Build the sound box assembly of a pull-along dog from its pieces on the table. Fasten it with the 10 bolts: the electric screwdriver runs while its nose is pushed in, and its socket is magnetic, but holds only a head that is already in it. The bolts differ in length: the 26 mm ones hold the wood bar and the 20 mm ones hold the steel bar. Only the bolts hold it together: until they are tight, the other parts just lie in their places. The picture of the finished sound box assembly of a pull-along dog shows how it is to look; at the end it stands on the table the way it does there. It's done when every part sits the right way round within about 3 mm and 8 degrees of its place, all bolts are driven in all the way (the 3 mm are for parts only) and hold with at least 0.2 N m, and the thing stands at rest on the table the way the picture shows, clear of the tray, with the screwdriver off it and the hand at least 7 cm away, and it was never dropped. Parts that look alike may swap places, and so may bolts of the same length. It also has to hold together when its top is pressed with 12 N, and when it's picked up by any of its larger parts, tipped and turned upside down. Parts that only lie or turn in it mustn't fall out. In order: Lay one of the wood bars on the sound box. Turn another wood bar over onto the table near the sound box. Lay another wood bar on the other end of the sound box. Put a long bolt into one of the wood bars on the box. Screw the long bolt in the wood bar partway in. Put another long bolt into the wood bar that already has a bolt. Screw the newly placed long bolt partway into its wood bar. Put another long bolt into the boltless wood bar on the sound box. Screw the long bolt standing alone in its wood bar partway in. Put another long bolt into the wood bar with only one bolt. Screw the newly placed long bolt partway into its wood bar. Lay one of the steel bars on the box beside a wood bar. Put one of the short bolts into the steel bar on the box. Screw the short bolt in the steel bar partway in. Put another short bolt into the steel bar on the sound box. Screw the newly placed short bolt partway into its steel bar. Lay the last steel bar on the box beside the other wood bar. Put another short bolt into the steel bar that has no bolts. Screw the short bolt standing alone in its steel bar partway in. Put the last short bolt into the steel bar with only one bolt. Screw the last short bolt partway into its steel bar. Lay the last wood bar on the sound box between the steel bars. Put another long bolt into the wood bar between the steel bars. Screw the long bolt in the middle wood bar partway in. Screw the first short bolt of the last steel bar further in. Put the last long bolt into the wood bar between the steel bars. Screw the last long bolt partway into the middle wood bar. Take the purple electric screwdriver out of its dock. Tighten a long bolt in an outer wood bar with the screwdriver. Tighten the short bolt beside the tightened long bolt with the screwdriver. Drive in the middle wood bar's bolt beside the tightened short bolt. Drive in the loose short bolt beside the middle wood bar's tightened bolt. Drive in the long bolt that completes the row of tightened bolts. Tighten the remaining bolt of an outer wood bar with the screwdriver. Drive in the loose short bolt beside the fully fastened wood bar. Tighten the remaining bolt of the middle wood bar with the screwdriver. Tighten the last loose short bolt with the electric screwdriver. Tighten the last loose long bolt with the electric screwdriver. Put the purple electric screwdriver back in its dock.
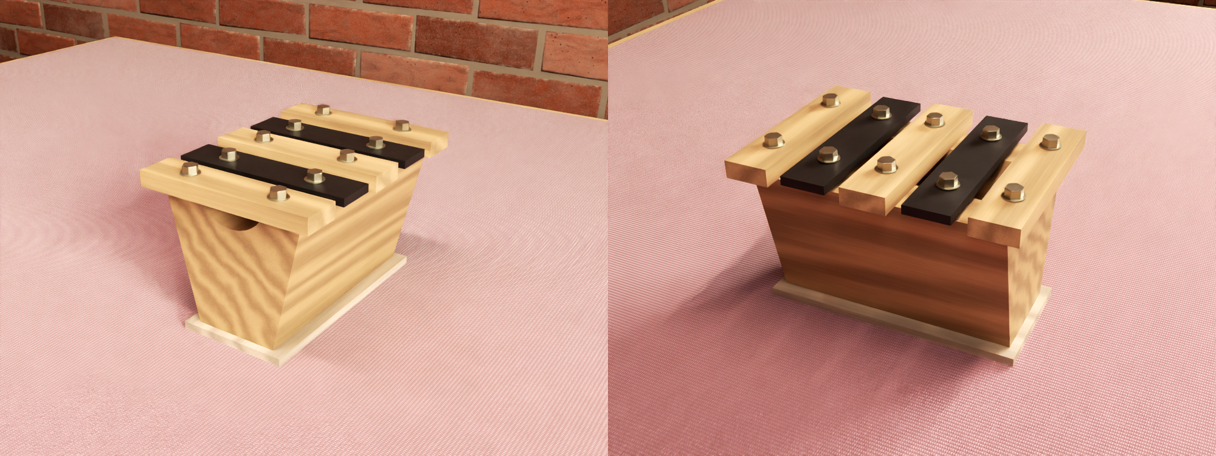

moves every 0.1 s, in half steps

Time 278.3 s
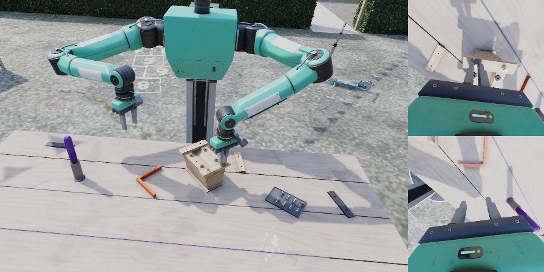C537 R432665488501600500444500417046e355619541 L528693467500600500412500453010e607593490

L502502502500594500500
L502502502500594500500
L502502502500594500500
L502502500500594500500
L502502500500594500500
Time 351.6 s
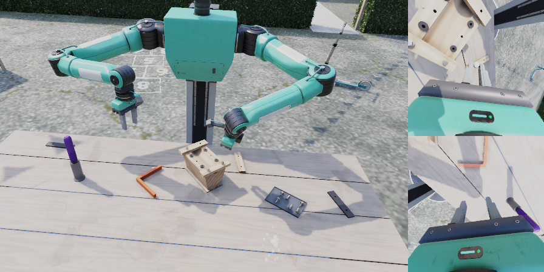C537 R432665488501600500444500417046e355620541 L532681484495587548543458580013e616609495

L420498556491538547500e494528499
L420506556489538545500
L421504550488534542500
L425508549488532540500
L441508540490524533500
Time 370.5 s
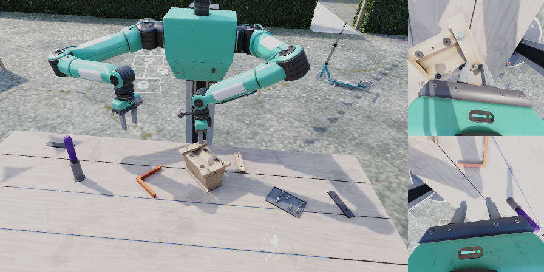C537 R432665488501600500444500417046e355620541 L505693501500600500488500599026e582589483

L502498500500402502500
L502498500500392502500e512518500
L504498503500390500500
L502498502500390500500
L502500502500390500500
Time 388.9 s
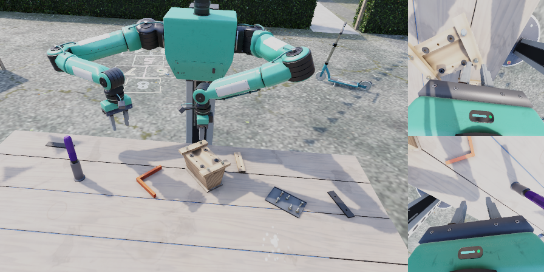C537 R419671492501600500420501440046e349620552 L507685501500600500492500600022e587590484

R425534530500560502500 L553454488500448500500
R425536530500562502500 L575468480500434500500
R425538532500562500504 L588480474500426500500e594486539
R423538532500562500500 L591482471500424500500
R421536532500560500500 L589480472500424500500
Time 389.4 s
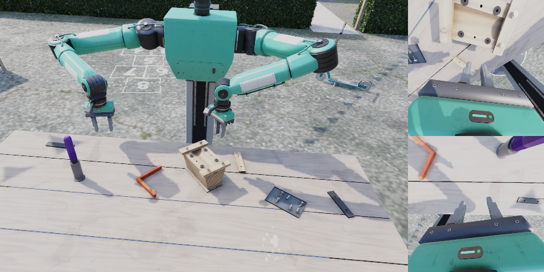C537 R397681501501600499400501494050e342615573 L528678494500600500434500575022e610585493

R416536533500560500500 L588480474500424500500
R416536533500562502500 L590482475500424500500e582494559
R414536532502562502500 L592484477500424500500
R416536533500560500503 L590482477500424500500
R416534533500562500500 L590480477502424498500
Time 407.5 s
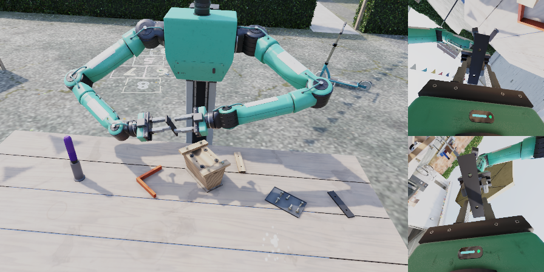C537 R474655481596474493494451587030e360649552 L478660484403525507506548413042e619625500

L489502504
L491502504
L491502502
L493500503
hold
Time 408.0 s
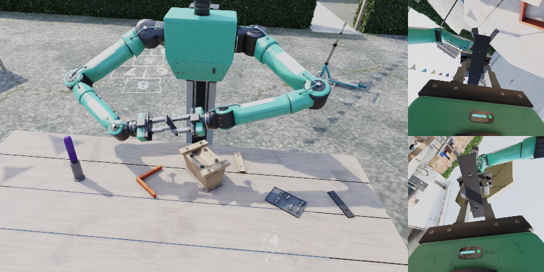C537 R474655481596474493494451587030e360649552 L475661485403525507506548413042e617626499

hold
hold
L502498500500500500460
L502498500500500500460
L502498502500500500461
hold
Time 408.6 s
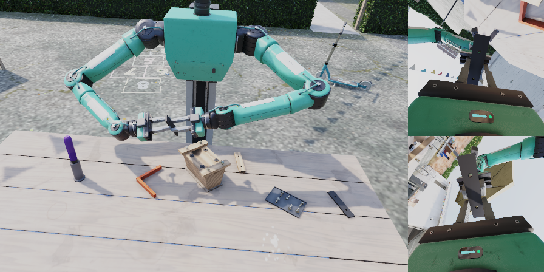C537 R474655481596474493493451587030e360649552 L475661484403525507506549413030e617626499

hold
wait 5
R500500500500502500516
hold
hold
R502498502
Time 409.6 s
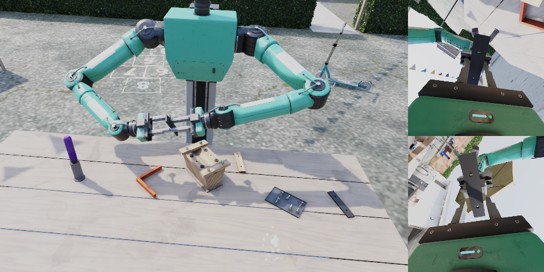C537 R474655481596474492494451587046e360649553 L475661485404525507506549413030e617625499

hold
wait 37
R499498504
R493502505 L502496502
R485504505 L504496501
R473506505 L506496501
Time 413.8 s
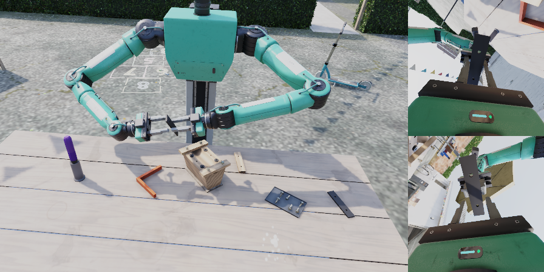C537 R472656481596474492494451587046e359648554 L475660484404525507506549413030e617625499

R460508507 L508496502496502499500
R448512506 L509500504489506496500
R444514507497500504500 L509506504477510492500
R459510512493498513500 L509512506462518487500
R476506520487498524500 L513514507450526482500
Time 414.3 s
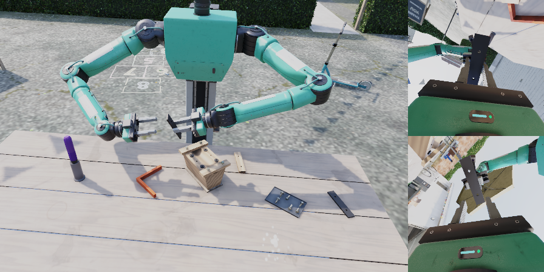C537 R459660484598480493497454589046e354643559 L477663485407535511499528404030e617620497

R476508528480498539500 L519516508443532481500
R465510536476498550500 L523518506439534480500
R451510544470494559500 L525522507437538478500
R444510548467490567500 L524522505439542476500e475434483
R442508548468488569500e472418541 L524522503441544477500
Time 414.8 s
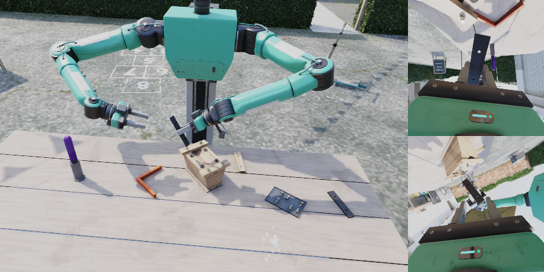C537 R447662494595531497509481598046e345622568 L483668486422560515464476410030e612602493

R442508548470484570500 L524522503443546479500e472448486
R442508548472480570500 L526524505447548480500
R436500545473476568500 L524516503449552478500
R434504548477472569500 L527520505452556476500
R431504550481468570500 L526518505454556477500e465464489
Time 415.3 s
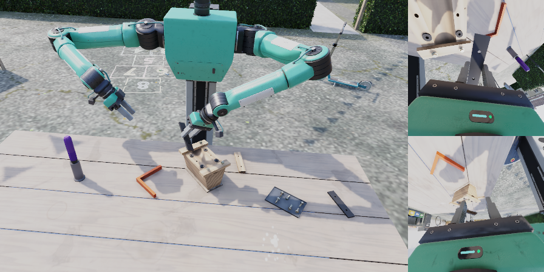C537 R429664507558581499491507599046e341609579 L490675486443581513423453457030e605591490

R434504548485466568500 L526518505457558478500
R434504546489466567500 L526518503460560476500
R443502542493468560500 L528520503464562475500e459474490
R452498538494472550500 L527518505468566476500
R464496530497480538500 L526516503472566476500
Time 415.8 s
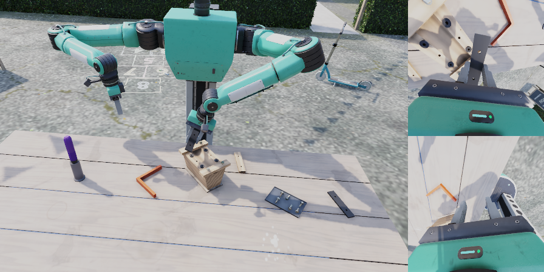C537 R413665517509600499461504592046e340606581 L497681487470595508408469525030e595583487

R477496522499486526500 L528518503476568475500e453480489
R491498513502492513500 L526518503481568474500
L522518502483564474500
L520522502486556477500
L518522501489544482500
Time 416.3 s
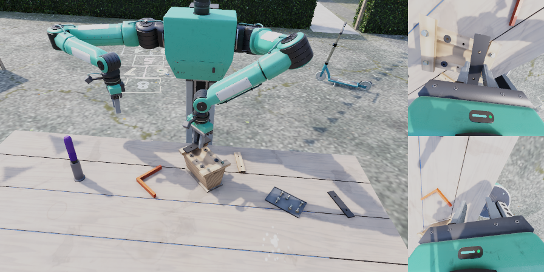C537 R411665519501600500456500590046e340606580 L502687487496600503435495575030e582579485

L514526503494530489500
L508526502495516493500
L504524501
L502520502500502500500e486510497
L502512502
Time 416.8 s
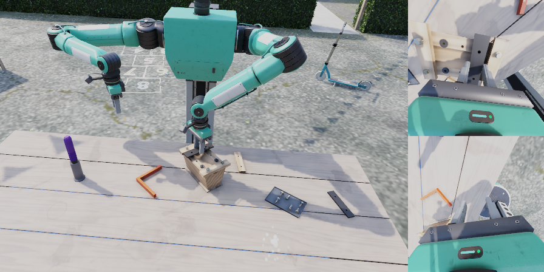C537 R411665519501600500456500590046e340606580 L504694487501600501444500583030e577582483

hold
hold
hold
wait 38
L502500502
L504504501498500500500
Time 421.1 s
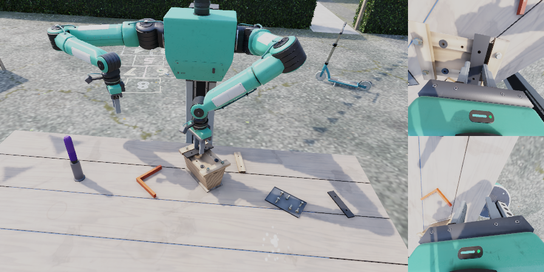C537 R411665519501600500456500590046e340606580 L504695487500600500443500582030e577582483

L504506501
L504506503
L504506503500500502500
L504504501e511518498
L504504501e515526497
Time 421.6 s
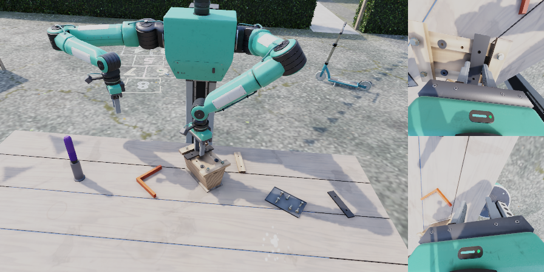C537 R411665519501600500456500590046e340606580 L504697487500600500443500582030e577584483

L504504501e515528499
L502498502e498500500
hold
hold
hold
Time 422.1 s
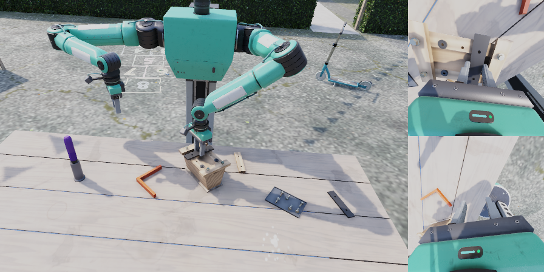C537 R411665519501600500456500590046e340606580 L504697487500600500443500582030e578585483

hold
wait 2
L504498501500500500514
L504498501500500500507
hold
hold
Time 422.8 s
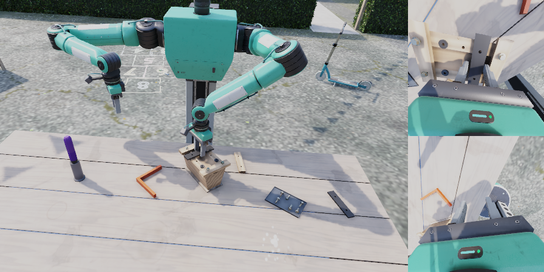C537 R411665519501600500456500590046e340606580 L504697486500600500443500582037e578585483

hold
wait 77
L502498502
L502494502
L502490502
L502486502
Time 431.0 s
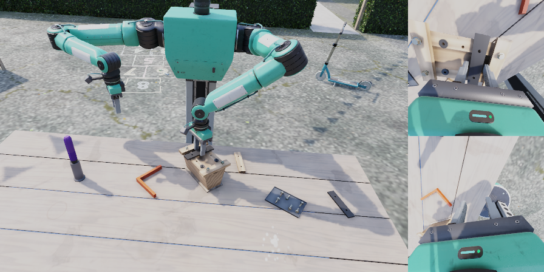C537 R411665519501600500456500590046e340606580 L504695487500600500443500582037e579585483

L502482502
L504474503498496502500
L507466503498490502500
L523456496497476506500
L541452486498460510500
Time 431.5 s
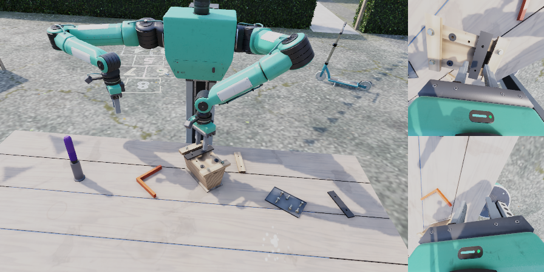C537 R411665519501600500456500590046e340606580 L507687486497600498433500574037e584579485

L561462477497446514500
L575478470495434517500e616516534
L580488464494430519500
L584492463498428520500
L584494463500430520500
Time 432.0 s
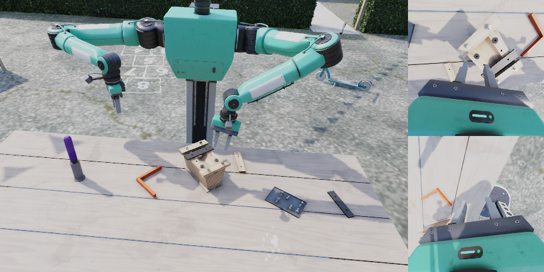C537 R411665519501600500456500590046e340605580 L528682476484598489403487521037e613581495

L582500465502430521496e608552564
L584504465504430523500
L586508464505432525496
L582512463505432527500
L580518466507432528497
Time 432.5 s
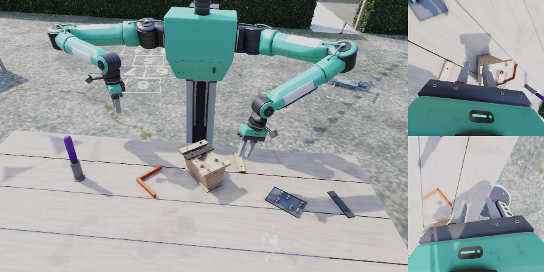C537 R411665519501600500456500590046e340606580 L550684466472594479416466457027e639593514

L577518468509434528500
L579518468508434530496
L579520468508436532500e540522559
L580524464510436532500
L579528462514436533500
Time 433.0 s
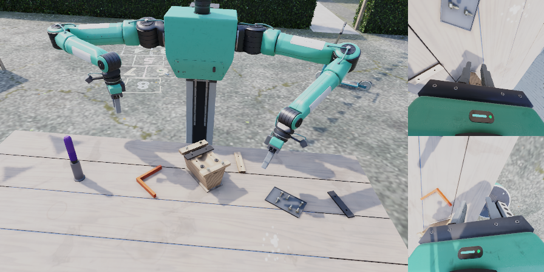C537 R411665519500600500456500590046e340605580 L571690457462587468469455416023e652600531

L581532461516436536500
L579532462513438537500
L577536470515442538503
L575538472517444538500
L575542470517446540495
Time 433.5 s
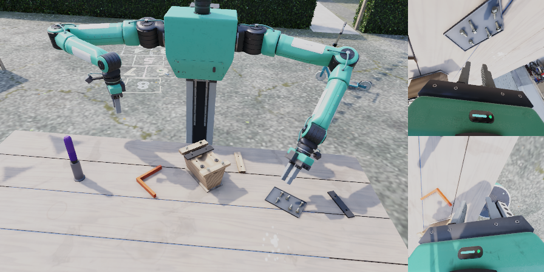C537 R411665519500600500456500590046e340605580 L593701447454578457534471411026e656607539

L575546470517448540500
L573546471517452538500
L562538475514458533500
L548528481511466527500
L531524488507478518500
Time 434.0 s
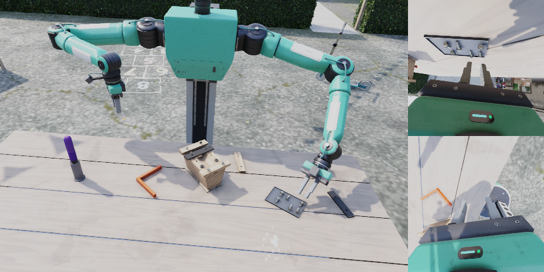C537 R411665519500600500456500590046e340605580 L609711440449569448570498429021e655618542

L515524495502490509500
L504524499502496502500
L500522500
L498512502
hold
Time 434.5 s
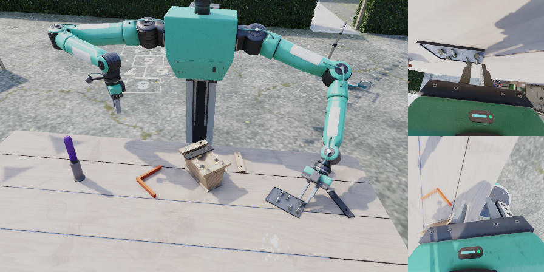C537 R411665519500600500456500590046e340605580 L610717439449569448572501431021e654623541

hold
hold
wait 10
L500502502500498502500
L500506502500496502500
L500508502
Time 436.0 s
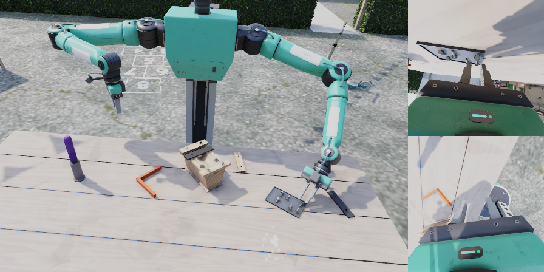C537 R411665519500600500456500590046e340605580 L610718440450568447573501432021e654623541

L498506502498498500500
L498506502
L500508502
L500508502
L498508502
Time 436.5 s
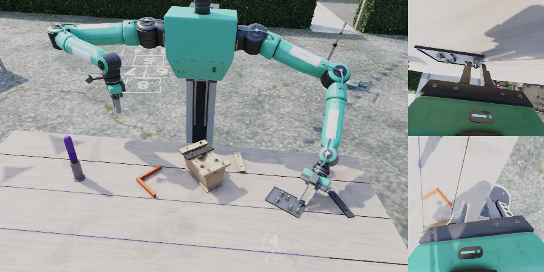C537 R411665519500600500456500590046e340605580 L610720440450568446574501433021e653625541

L500506502
L500506502
L500504502
L500498502
hold
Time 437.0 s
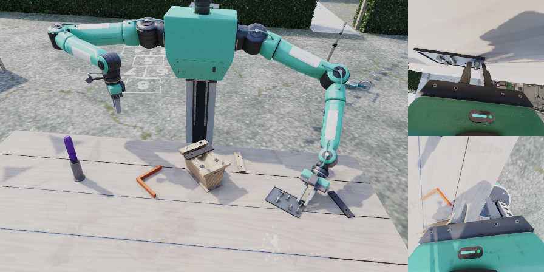C537 R411665519500600500456500590046e340605580 L610722440450568446574501433021e653626541

hold
hold
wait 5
L500498502500500500479
hold
hold
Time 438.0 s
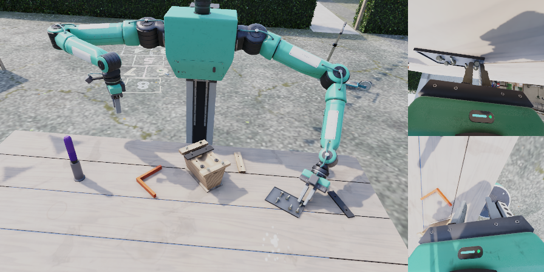C537 R411665519500600500456500590046e340605580 L610722440450568446574501433013e653626541

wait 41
L500496500
L500484502502498500500
L497468506506498501500
L484450509512496502500
L469440514518492503500
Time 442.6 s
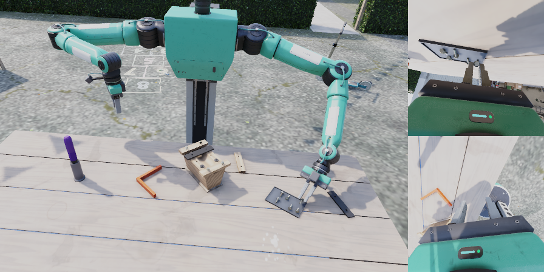C537 R411665519500600500456500590046e340605580 L609716440451570448575504434013e654620541

L449440521525488507500
L430446525529488508500
L423450528531486506500
L423450530531486506500
L421452532533484506500e487460471
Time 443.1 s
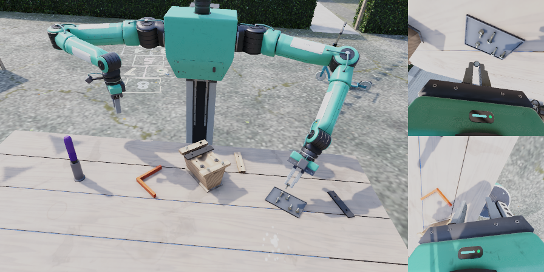C537 R411665519500600500456500590046e340605580 L592701447452579462582524447013e654604535

L416458533534482504500e486482475
L410462532534482502500e482492468
L409464529534482502500
L411466530535480501500
L413468530535478501500
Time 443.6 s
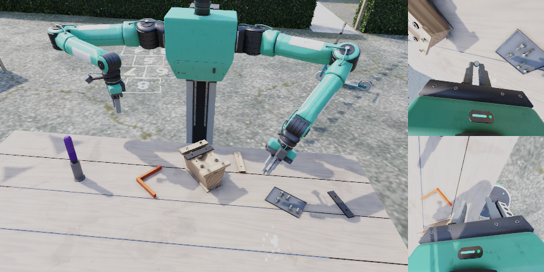C537 R411665519500600500456500590046e340606580 L568692455455587480588539472013e648598526

L410470532537478499500
L408474533537478497500
L406478533537478497500
L410482534535478497500e437478435
L412480534536476495500
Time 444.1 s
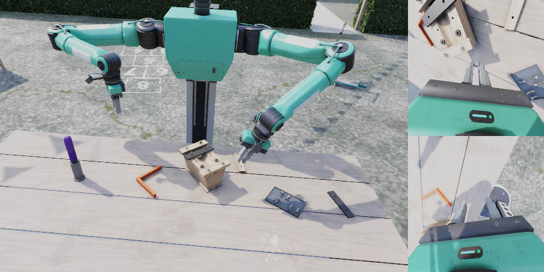C537 R411665519500600500456500590046e340605580 L543685463460591502591540505013e634592509

L410478536536476493500
L410486536536478491500
L408490535534476490500
L407498537533476488500e409496446
L407502539533478486500
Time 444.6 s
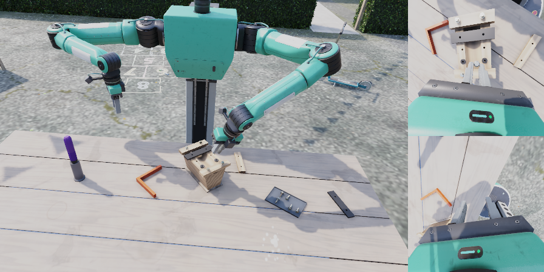C537 R411665519500600500456500590046e340604580 L518682472465591524590524538013e612589493

L416504537531480486500
L425508532529480487500
L440508525525482488500
L455510520518488491500
L473514513509494496500
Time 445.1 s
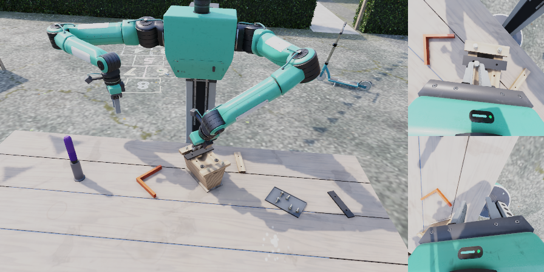C537 R411665519501600500456500590046e340605580 L499685480471586541583501555013e592592485

L486518508504496499500
L497520504
L502520502
L502512500
hold
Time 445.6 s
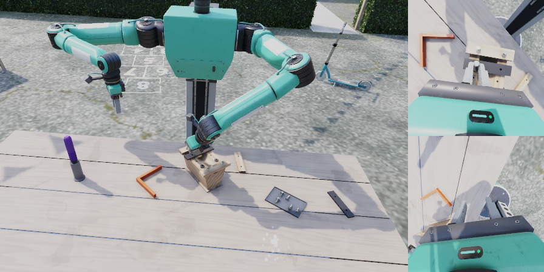C537 R411665519501600500456500590046e340605580 L497690481471586543582500557013e589596484

hold
L502498502
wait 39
L504504501
L504510501
L504510501
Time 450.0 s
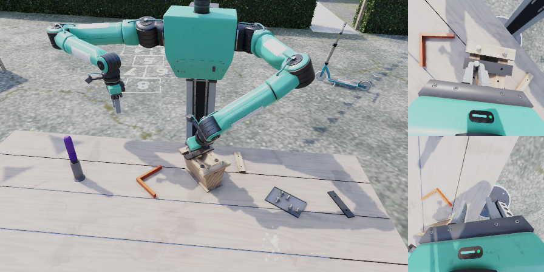C537 R411665519501600500456500590046e340605580 L497691480471586543582500557013e589597484

L502506500
L502504502
L500504502
L500502502
L502502500
hold
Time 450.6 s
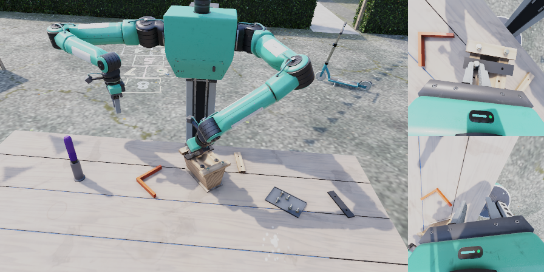C537 R411665519501600500456500590046e341605580 L497692480471585543583500556013e589597484

L504500501
L506500503
hold
L501500504
L501500506
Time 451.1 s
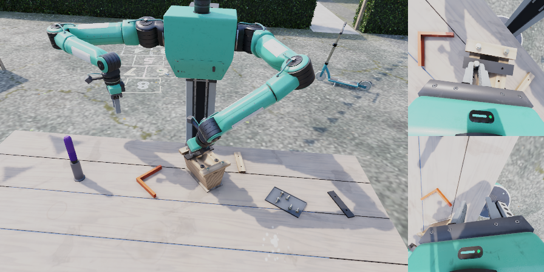C537 R411665519501600500456500590046e340605580 L497692480471586543582500557013e589597484

L499500506
L499500504
L500502502
hold
L502502502
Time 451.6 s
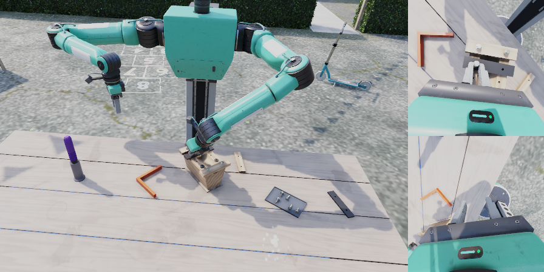C537 R411665519501600500456500590046e340605580 L497693481471586543582500557013e589598483

L499504504
L499504506
L499502506
L499502504
L502504502
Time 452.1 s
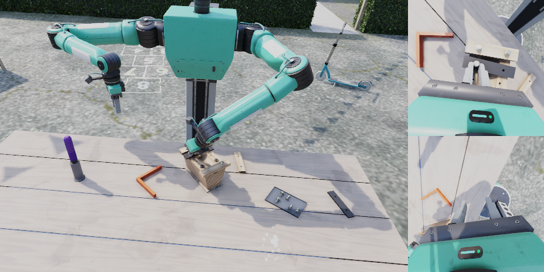C537 R411665519501600500456500590046e340605580 L496694481471586543582500557013e588598483

hold
hold
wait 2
L502498502500500500514e517542505
L502498500500500500507
hold
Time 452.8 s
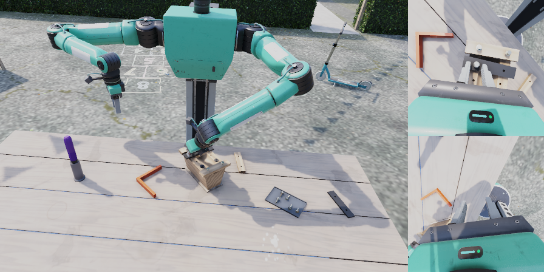C537 R411665519501600500456500590046e340605580 L496694481471586543583500557020e591604484

hold
hold
hold
hold
hold
